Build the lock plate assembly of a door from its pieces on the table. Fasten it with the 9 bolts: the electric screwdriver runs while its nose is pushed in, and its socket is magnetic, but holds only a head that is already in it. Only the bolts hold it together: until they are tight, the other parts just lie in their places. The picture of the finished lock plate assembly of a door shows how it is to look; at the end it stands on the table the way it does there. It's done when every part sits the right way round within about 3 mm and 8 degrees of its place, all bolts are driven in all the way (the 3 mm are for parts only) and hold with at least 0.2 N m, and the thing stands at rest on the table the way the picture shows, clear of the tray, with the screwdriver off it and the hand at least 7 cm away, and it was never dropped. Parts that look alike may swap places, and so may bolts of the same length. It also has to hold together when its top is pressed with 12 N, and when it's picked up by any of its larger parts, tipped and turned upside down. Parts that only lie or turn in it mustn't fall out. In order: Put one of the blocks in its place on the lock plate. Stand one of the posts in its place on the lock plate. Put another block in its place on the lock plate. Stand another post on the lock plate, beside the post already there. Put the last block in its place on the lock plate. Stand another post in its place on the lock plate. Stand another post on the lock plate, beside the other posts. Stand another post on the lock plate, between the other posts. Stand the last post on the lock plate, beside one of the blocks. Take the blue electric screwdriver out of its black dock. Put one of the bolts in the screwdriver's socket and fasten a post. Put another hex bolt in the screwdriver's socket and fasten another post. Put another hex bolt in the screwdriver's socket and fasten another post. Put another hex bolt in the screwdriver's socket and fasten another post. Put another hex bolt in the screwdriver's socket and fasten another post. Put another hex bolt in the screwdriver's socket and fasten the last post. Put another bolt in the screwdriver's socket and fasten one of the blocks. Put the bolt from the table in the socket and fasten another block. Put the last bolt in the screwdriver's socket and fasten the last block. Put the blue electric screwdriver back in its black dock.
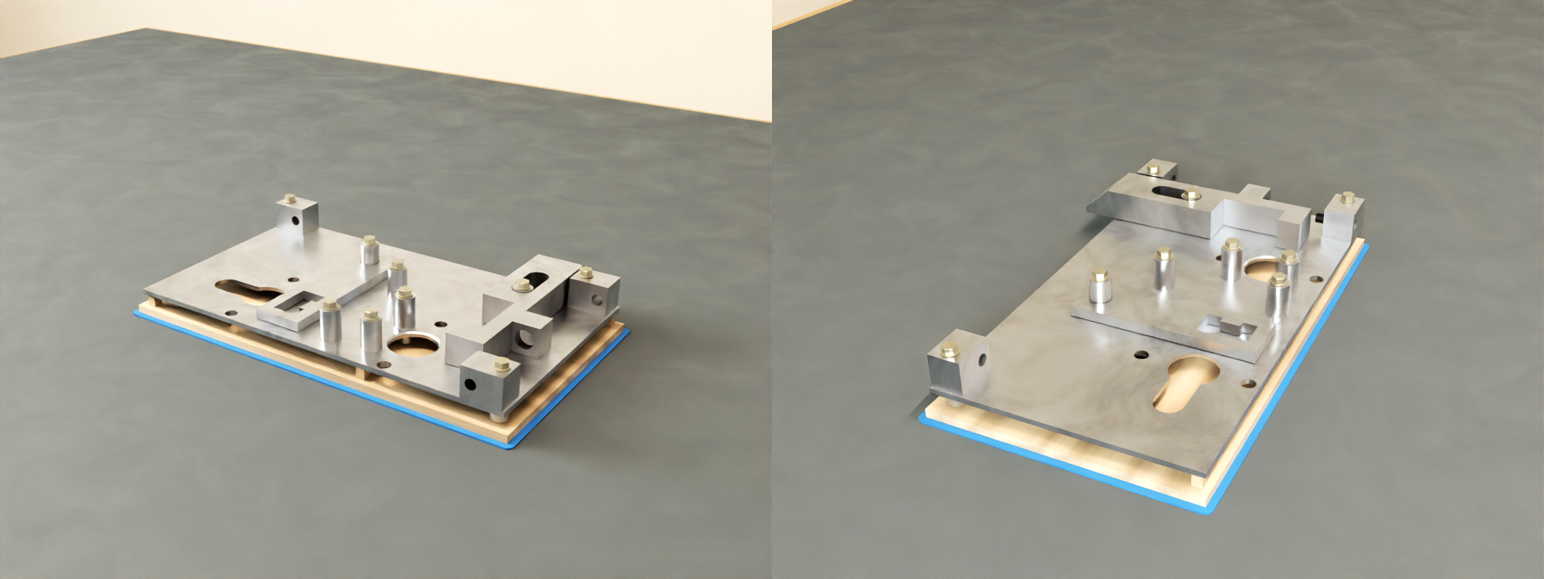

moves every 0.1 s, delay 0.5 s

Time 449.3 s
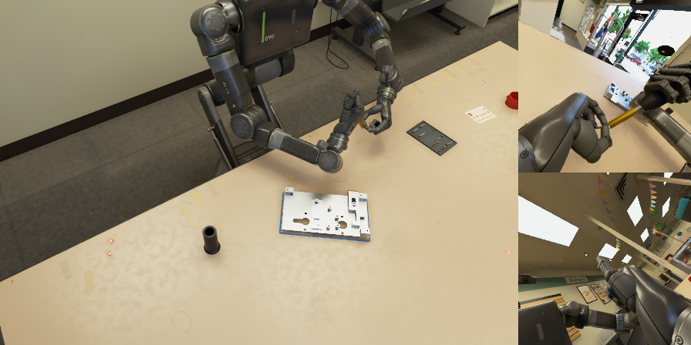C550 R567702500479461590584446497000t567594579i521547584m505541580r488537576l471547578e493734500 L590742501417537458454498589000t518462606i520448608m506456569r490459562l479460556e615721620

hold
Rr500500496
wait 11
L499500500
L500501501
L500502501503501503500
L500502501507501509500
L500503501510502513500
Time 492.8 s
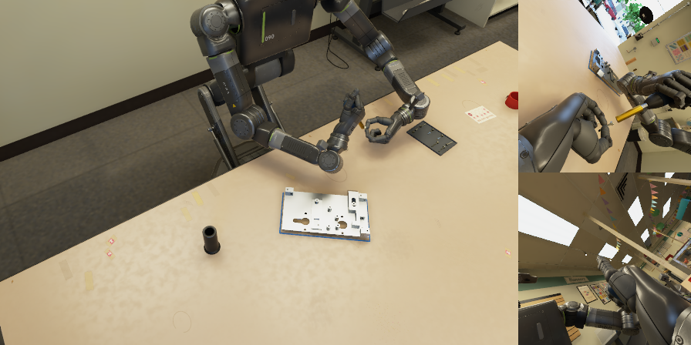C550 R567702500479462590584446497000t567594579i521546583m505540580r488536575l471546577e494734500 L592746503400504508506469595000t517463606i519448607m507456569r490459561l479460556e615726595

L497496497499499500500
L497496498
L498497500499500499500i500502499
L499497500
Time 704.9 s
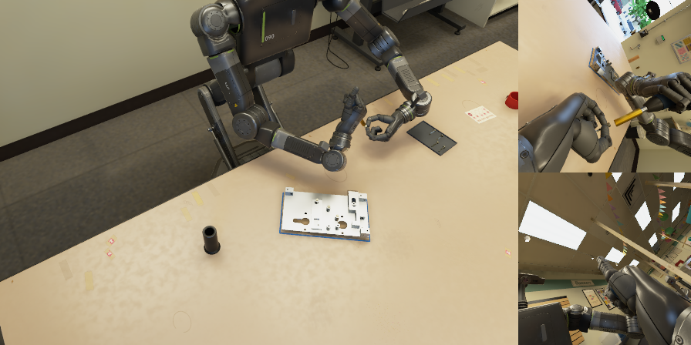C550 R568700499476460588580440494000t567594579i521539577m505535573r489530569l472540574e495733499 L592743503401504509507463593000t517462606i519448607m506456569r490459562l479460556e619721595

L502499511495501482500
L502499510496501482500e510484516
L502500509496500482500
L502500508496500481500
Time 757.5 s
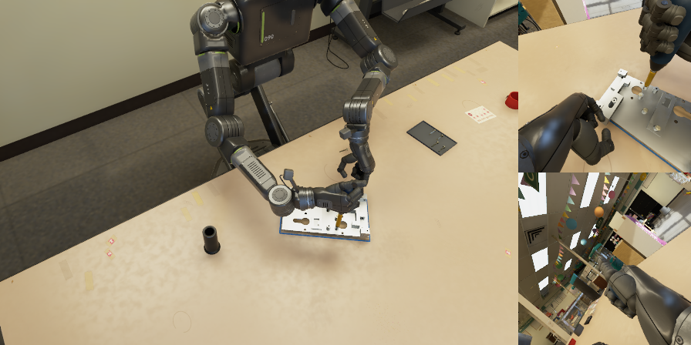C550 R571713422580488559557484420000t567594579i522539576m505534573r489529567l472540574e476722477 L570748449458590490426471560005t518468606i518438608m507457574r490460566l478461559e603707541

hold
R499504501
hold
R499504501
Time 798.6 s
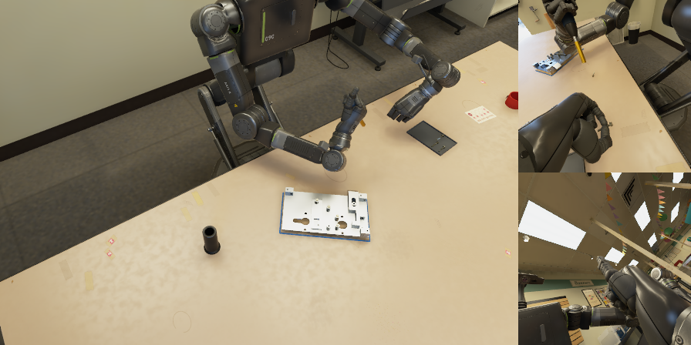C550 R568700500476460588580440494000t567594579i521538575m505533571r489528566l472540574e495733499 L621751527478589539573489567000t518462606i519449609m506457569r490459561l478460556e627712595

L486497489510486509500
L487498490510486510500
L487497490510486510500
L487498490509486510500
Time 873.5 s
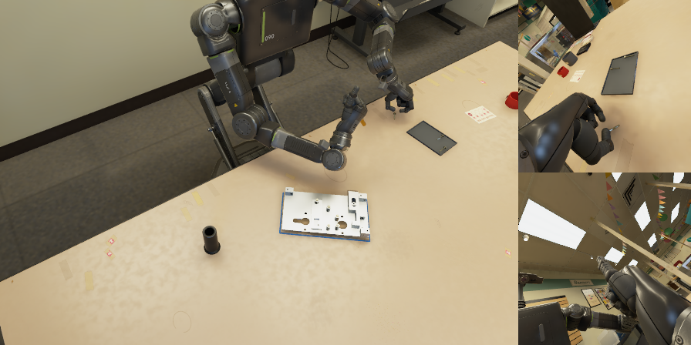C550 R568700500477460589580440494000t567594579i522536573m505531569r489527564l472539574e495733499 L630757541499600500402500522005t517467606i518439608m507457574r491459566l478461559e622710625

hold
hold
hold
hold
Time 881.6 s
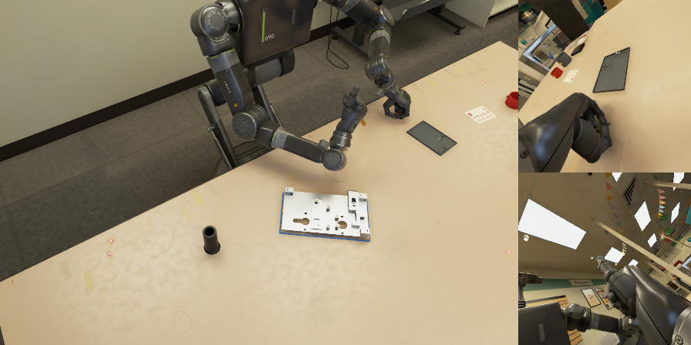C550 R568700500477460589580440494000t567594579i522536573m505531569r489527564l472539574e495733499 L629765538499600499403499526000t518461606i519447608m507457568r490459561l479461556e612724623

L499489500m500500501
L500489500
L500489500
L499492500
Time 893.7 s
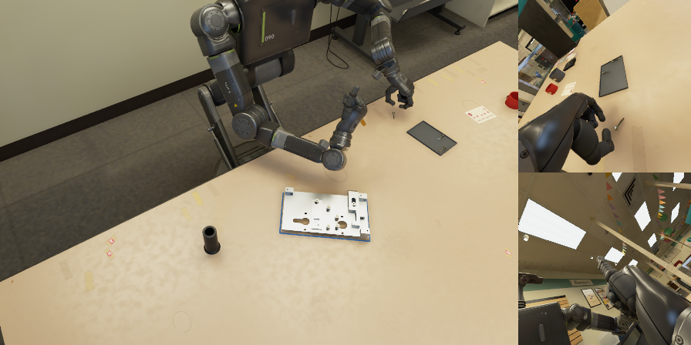C550 R568700500477460589580440494000t567594579i522536573m505531569r489527564l472539574e495733499 L630756544499600501417499555006t518468607i518438608m506457574r490459566l478461559e619707636

L499499497500519500500
L499499498500519500500
L499499498499519500500
L498499498499520500500
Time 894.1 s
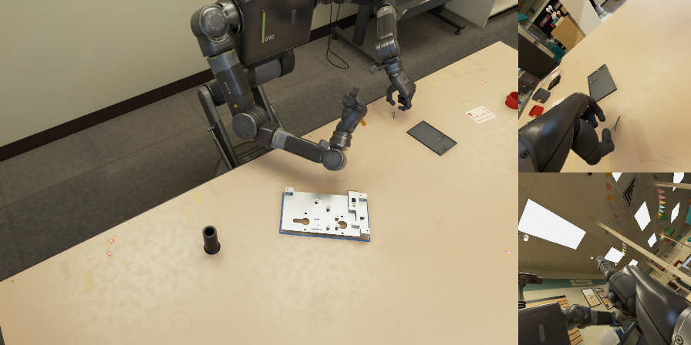C550 R568700500477460589580440494000t567594579i522536573m505531569r489527564l472539574e495733499 L630756543500600501436499576006t518468607i518438608m506457574r490459566l478461559e623696640

L499499499500520500500
L499499498500520500500
L499499498500519501500
L498499498500519500500
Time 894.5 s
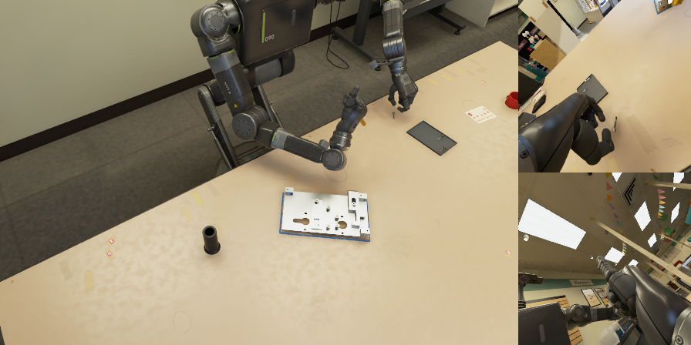C550 R568700500477460589580440494000t567594579i522536573m505531569r489527564l472539574e495733499 L630756542500600501460499591006t518468607i518438608m506457574r490459566l478461559e626686640

L498499499500519500500
L498499499500520500500
L499499498500520500500
L498500498500520500500
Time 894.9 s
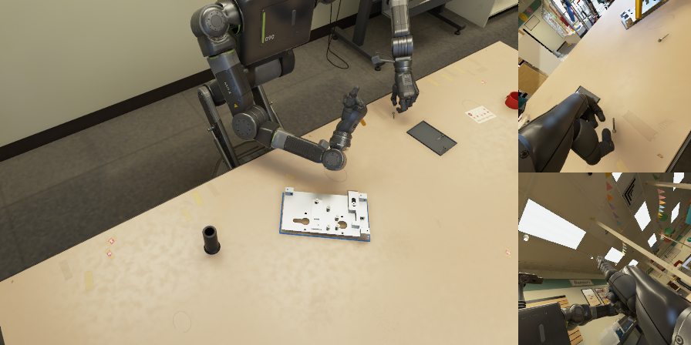C550 R568700500477460589580440494000t567594579i522536573m505531569r489527564l472539574e495733499 L630756542500600501487499599006t518468607i518438608m506457574r490459566l478461559e628681639

L498500499500520500500
L498499499500520500500
L498499498500520500500
L498500498500519500500
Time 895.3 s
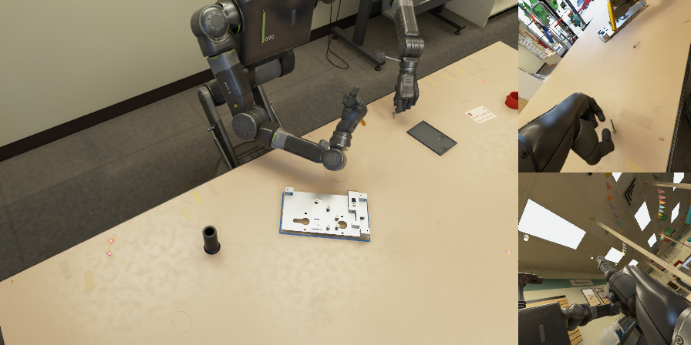C550 R568700500477460589580440494000t567594579i522536573m505531569r489527564l472539574e495733499 L630756541500600501515499599006t518468607i518438608m506457574r490459566l478461559e628683637

L498500499500519500500
L498500499500520500500
L498500499500520500500
L499500499500519500500
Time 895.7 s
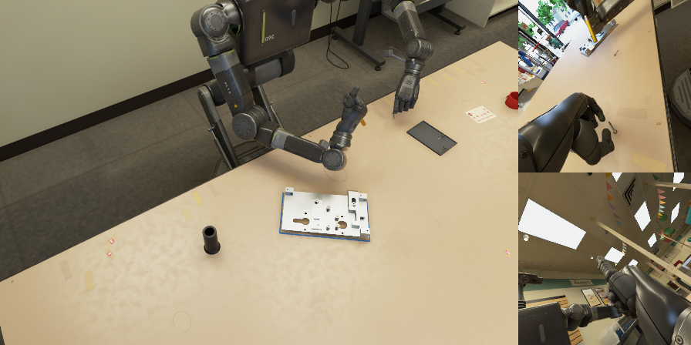C550 R568700500477460589580440494000t567594579i522536573m505531569r489527564l472539574e495733499 L630757540500600501543500590006t518468607i518438608m506457574r490459566l478461559e628690634

L499500499500519499500
L498500500500520499500
L498501500500519500500
L499502499500518500500
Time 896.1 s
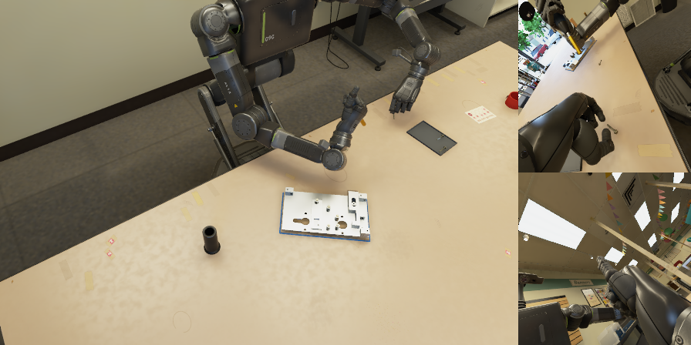C550 R568700500477460589580440494000t567594579i522536573m505531569r489527564l472539574e495733499 L629757540500600500564500577006t518468607i518438608m506457574r490459566l478461559e628695630

L499504499501516500500
L498507500501511500500
L498509500500506500500
L498506501
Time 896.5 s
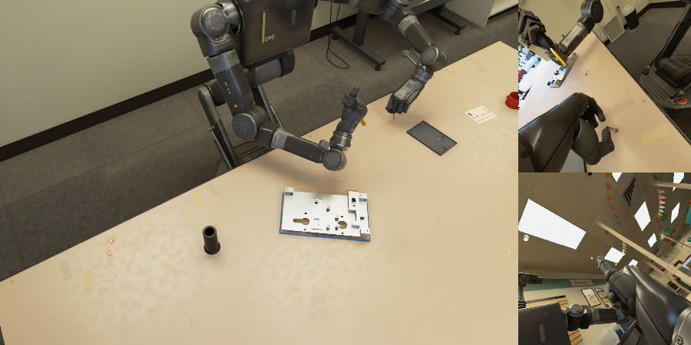C550 R568700500477460589580440494000t567594579i522536573m505531569r489527564l472539574e495733499 L629758540500600500583500555006t518468607i518438608m506457574r490459566l478461559e629701624

hold
L499499500
hold
hold
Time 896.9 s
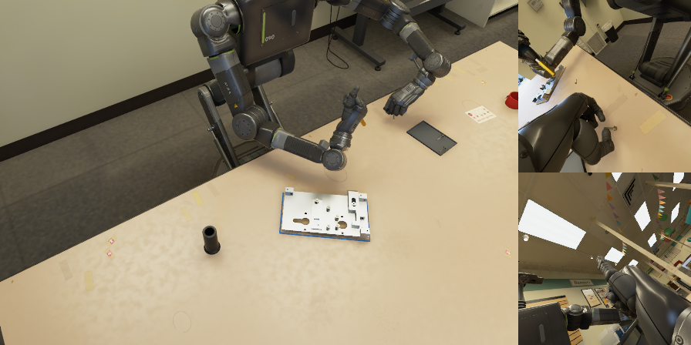C550 R568700500477460589580440494000t567594579i522536573m505531569r489527564l472539574e495733499 L629760539500600500593500538006t518468607i518438608m506457574r490459566l478461559e629705617

hold
hold
hold
hold
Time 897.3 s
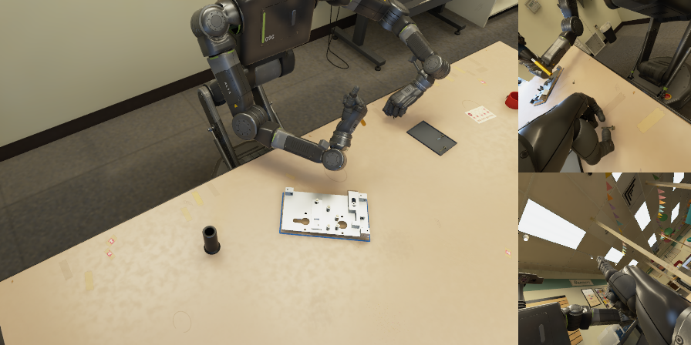C550 R568700500477460589580440494000t567594579i522536573m505531569r489527564l472539574e495733499 L629762539500600500593500537006t518468607i518438608m506457574r490459566l478461559e628705616

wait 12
L499499500
L499502500500500499500
L499504500
L499504500
L499501500500499500500
L499500500
L499500500
hold
L499500501
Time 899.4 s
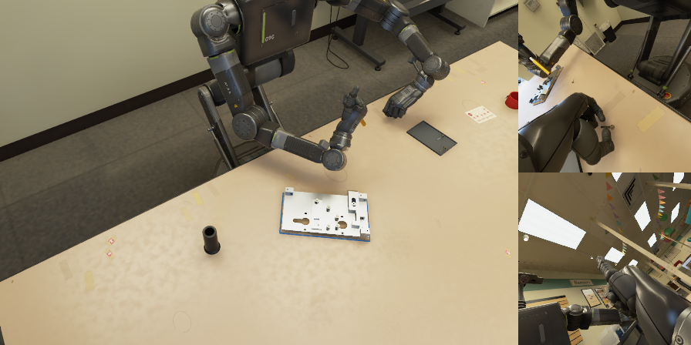C550 R568700500477460589580440494000t567594579i522536573m505531569r489527564l472539574e495733499 L629763539501600500593499537006t518468607i518438608m506457574r490459566l478461559e628706616

hold
Lt500496500i500504500
Lt499495500i500505500
Lt500495500
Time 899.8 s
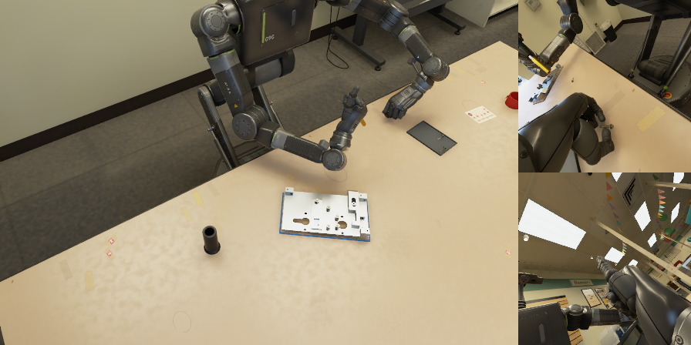C550 R568700500477460589580440494000t567594579i522536573m505531569r489527564l472539574e495733499 L629764539500600500593500538006t518468607i518438608m506457574r490459566l478461559e628706616

Li501505500
Li501505500
Li501505500
Lt500498500i500504500
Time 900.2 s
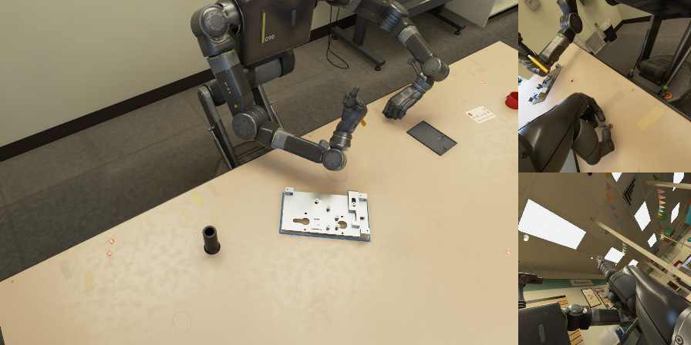C550 R568700500477460589580440494000t567594579i522536573m505531569r489527564l472539574e495733499 L629764539500600500593500538003t518466607i518440608m506457574r490459566l478461559e628706616

L499499500t500496500
L499500500t500500499i500501499
Lt500498498i501503497m500500499r500500499l501500499
Lt500499498m500500497r500500497l501500498
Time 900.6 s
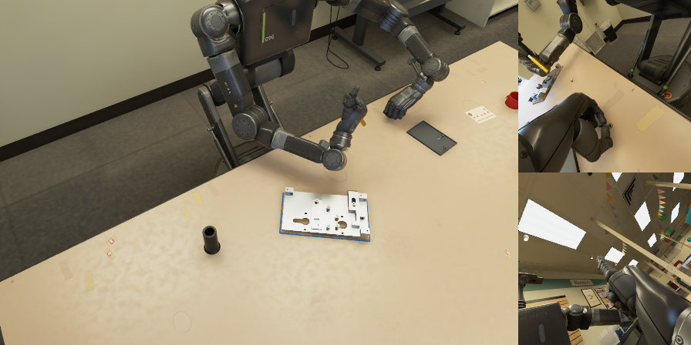C550 R568700500477460589580440494000t567594579i522536573m505531569r489527564l472539574e495733499 L629764539500600500593500538000t518463607i519445608m506457574r490459566l478461559e628706616

Lt500498499i500504498
Lm500500497r500500497l500500498
Lm500500497r500500497l500499498
L499500500r500499498
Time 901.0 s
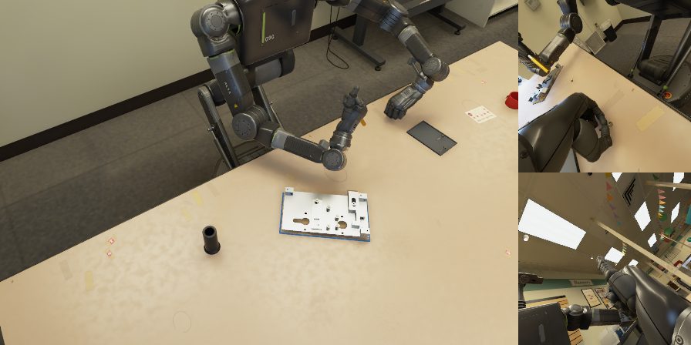C550 R568700500477460589580440494000t567594579i522536573m505531569r489527564l472539574e495733499 L629764539500600500593500538000t518462607i519447609m506457574r490459566l478461559e628706616

hold
hold
Li501503498
hold
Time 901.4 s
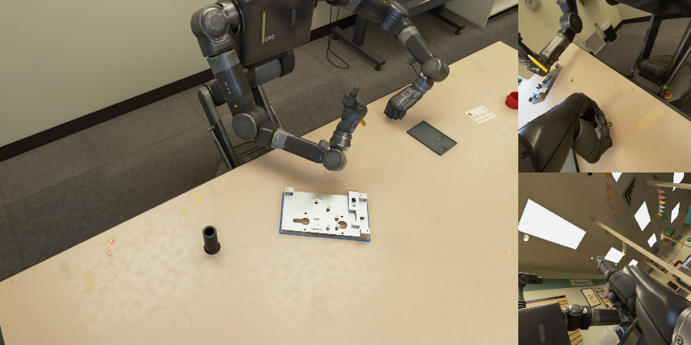C550 R568700500477460589580440494000t567594579i522536573m505531569r489527564l472539574e495733499 L629764539500600500593500538000t517463606i519448608m506457570r490459562l479461557e628706616

Lr500500499e490516497
hold
L498498501
L499496501
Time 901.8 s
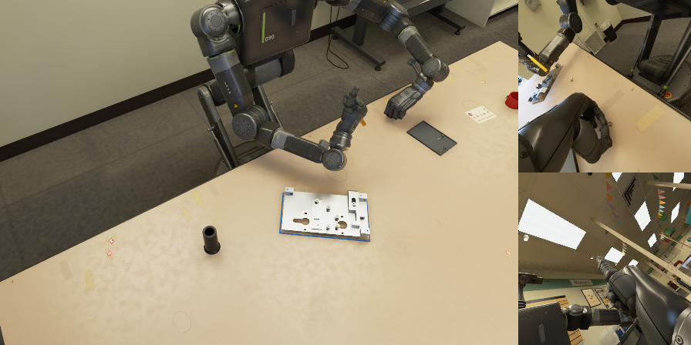C550 R568700500477460589580440494000t567594579i522536573m505531569r489527564l472539574e495733499 L629765539500600500593500538000t517462606i519448608m506457569r490459561l479460555e628707616

L499493501
L499492500r500500501
L499490500
L499489500
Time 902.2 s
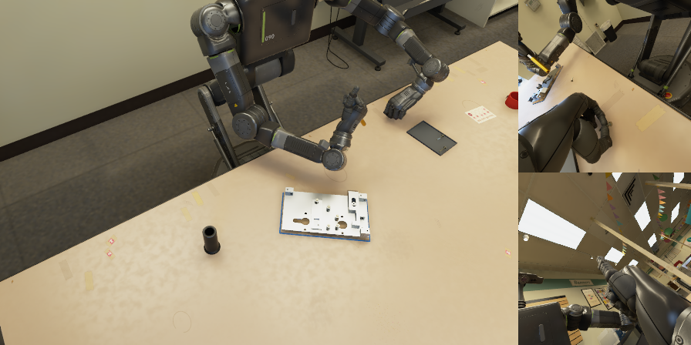C550 R568700500477460589580440494000t567594579i522536573m505531569r489527564l472539574e495733499 L629765539500600500593500538000t517462606i520448608m506457569r490459560l479460555e625710615

L499489499
L499489499m500500501
hold
L499496501
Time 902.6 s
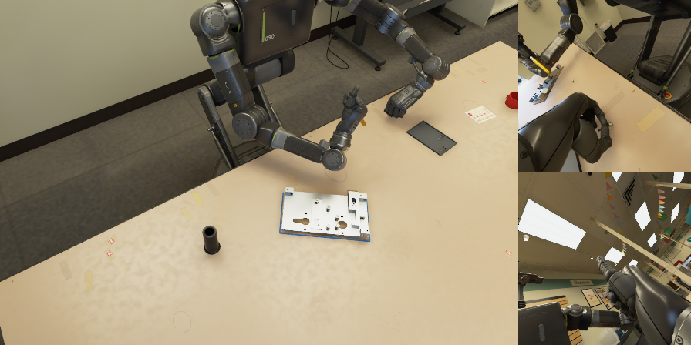C550 R568700500477460589580440494000t567594579i522536573m505531569r489527564l472539574e495733499 L629762539501600500593499538000t517462606i520448608m506457568r490459561l479460555e626709616

hold
hold
hold
hold
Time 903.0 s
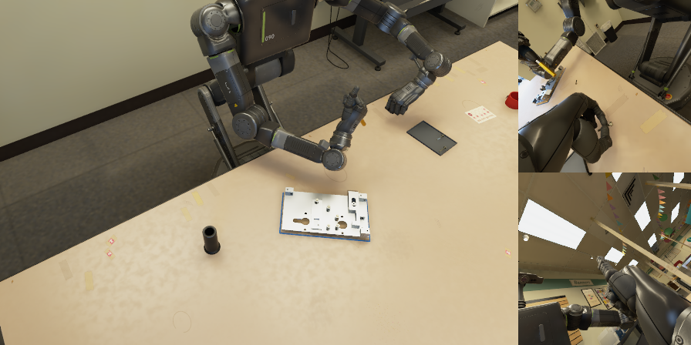C550 R568700500477460589580440494000t567594579i522536573m505531569r489527564l472539574e495733499 L629758539501600500593500538000t517462606i520448608m506457569r490459561l479460555e627708616

hold
hold
Lt501498500
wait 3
Lt500498499
hold
hold
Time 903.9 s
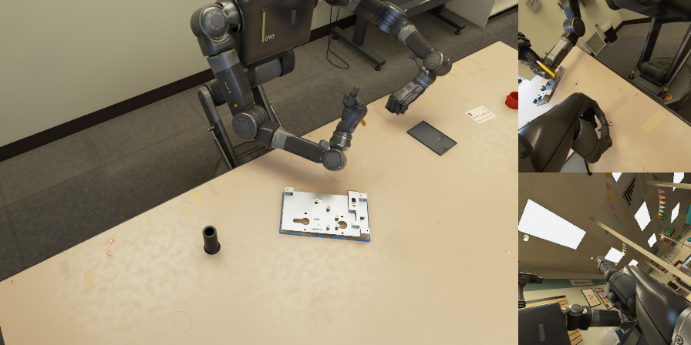C550 R568700500477460589580440494000t567594579i522536573m505531569r489527564l472539574e495733499 L629758539500600500593500538000t518462606i520448608m506457569r490459561l479460555e627708616

hold
hold
hold
hold
